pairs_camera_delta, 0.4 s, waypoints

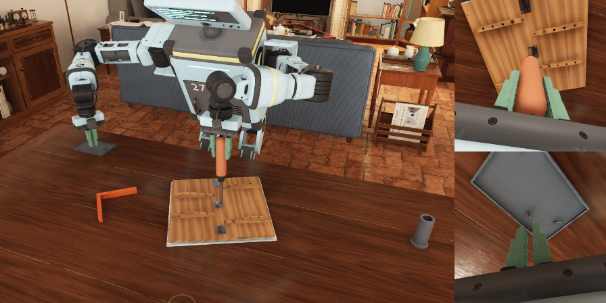R -540 -35 1547, 2 89 45, 80 -29 52, 9. L -18 6 1136, 0 87 49, -94 -17 29, 32. Base. Camera 784, 1 -87 -50

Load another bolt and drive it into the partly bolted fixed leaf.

R: position x=+0 y=+0 z=+0 rotation rx=+0.0 ry=-0.1 rz=-0.1 grip=+1 | L: position x=+0 y=+3 z=+2 grip=-31 | base forward=+0 left=+0 turn_left=+0.0
